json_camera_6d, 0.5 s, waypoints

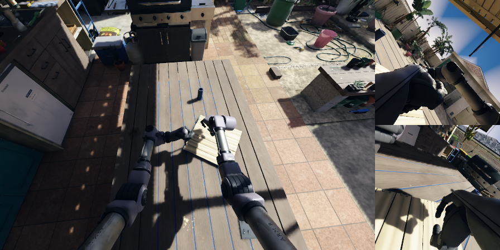R 129 22 894, 0 50 87, -59 -70 40, 5, tips 16 32 108, 22 61 110, 5 44 74, -11 40 66, -27 38 59. L 37 73 700, 82 43 -37, -56 76 -35, 0, tips 35 -62 103, 21 -36 70, 5 -35 69, -11 -32 64, -26 -32 57. Base. Head 0 60. Camera 1605, 0 -50 -87
{"right": {"position": [0.129, 0.022, 0.894], "rotation": [-0.811, 0.506, -0.294, -0.585, -0.703, 0.403], "gripper": 0.005, "thumb": [0.016, 0.032, 0.108], "index": [0.022, 0.061, 0.110], "middle": [0.005, 0.044, 0.074], "ring": [-0.011, 0.040, 0.066], "little": [-0.027, 0.038, 0.059]}, "left": {"position": [0.037, 0.073, 0.700], "rotation": [-0.131, -0.493, -0.860, -0.555, 0.755, -0.348], "gripper": 0.000, "thumb": [0.035, -0.062, 0.103], "index": [0.021, -0.036, 0.070], "middle": [0.005, -0.035, 0.069], "ring": [-0.011, -0.032, 0.064], "little": [-0.026, -0.032, 0.057]}, "base": [0.000, 0.000, 0.000], "head": [-0.002, 1.048]}

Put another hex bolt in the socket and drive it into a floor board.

{"right": {"position": [0.129, 0.022, 0.894], "rotation": [-0.811, 0.502, -0.300, -0.584, -0.706, 0.399], "gripper": 0.006, "thumb": [0.015, 0.032, 0.108], "index": [0.022, 0.060, 0.109], "middle": [0.005, 0.044, 0.074], "ring": [-0.011, 0.040, 0.065], "little": [-0.027, 0.038, 0.059]}, "left": {"position": [0.037, 0.076, 0.705], "rotation": [-0.127, -0.494, -0.860, -0.554, 0.755, -0.351], "gripper": 0.000, "thumb": [0.035, -0.064, 0.103], "index": [0.020, -0.044, 0.056], "middle": [0.008, -0.043, 0.058], "ring": [-0.010, -0.044, 0.055], "little": [-0.026, -0.041, 0.049]}, "base": [0.000, 0.000, 0.000], "head": [-0.002, 1.048]}
